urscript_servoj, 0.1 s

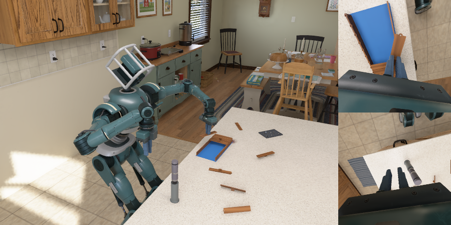R joints 99 69 -70 111 -76 115 -134, 380 -330 299, 0 0 -100, 0 100 0, 17. L joints 93 70 -99 109 -91 84 -79, 420 341 113, 0 0 -100, -88 47 0, 7. Torso joints 334. Base. Camera 1033 -1293 985, -45 80 -39, 87 49 0
servoj([1.7254, 1.1966, -1.2195, 1.9329, -1.3254, 2.0082, -2.3446]) # right
rq_move(215) # right
servoj([1.6253, 1.2199, -1.7252, 1.8973, -1.5855, 1.4653, -1.3833]) # left
rq_move(239) # left
set_torso([0.334])
set_base([0.000, 0.000, 0.0000])

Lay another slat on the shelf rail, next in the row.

servoj([1.6021, 1.1983, -1.7152, 1.8511, -1.5918, 1.4540, -1.1016]) # left
rq_move(255) # left
set_base([0.000, 0.000, 0.0004])
